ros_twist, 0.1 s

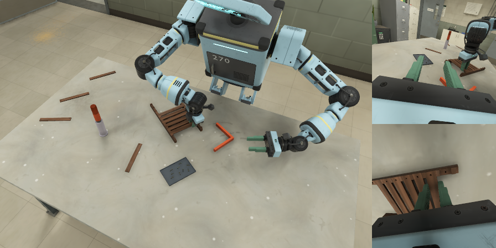R 370 -91 34, -13 -17 -98, 56 80 -22, 20. L 472 238 166, 42 -91 0, -91 -42 0, 46. Base. Camera 1219 277 1118, -58 -28 -76, -43 90 0

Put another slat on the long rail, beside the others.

right_twist: {linear: {x: 0.000, y: 0.000, z: 0.000}, angular: {x: 0.00, y: 0.00, z: 0.00}}
right_gripper: {position: 0.035}
left_twist: {linear: {x: 0.000, y: 0.000, z: 0.000}, angular: {x: 0.00, y: 0.00, z: 0.00}}
left_gripper: {position: 0.046}
cmd_vel: {linear: {x: 0.000, y: 0.000}, angular: {z: 0.00}}
